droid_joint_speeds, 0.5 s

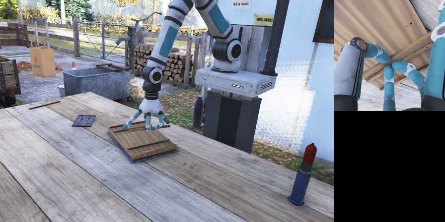R joints 15 36 120 1 23 -84, 484 -107 835, 0 1 -100, 37 93 1, 9, tips 0 -12 132, 106 -35 136, 8 10 133, -8 10 132, -109 -36 133. Torso joints 716. Base. Camera 1200 589 1293, -72 -61 -34, -66 75 5

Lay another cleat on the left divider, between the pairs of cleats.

[0.29, 0.03, -0.08, 0.00, 0.06, -0.41, 0.96, 0.000, 0.000, 0.000, 0.000, 0.000, 0.000, 0.000, 0.000, 0.000, 0.000, 0.000, 0.000, 0.000, 0.000, 0.000, 0.000, 0.000, 0.000, 0.000]
